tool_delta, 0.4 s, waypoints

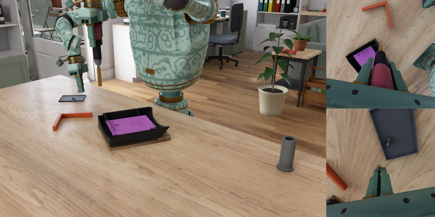R -372 462 1407, 13 98 -16, 8 15 99, 4. L -240 208 1171, 0 100 1, 37 -1 93, 34. Base. Camera 1284, 0 37 93, 100 0 0

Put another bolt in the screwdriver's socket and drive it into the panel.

R480468499516489459496 L521518477500500500490
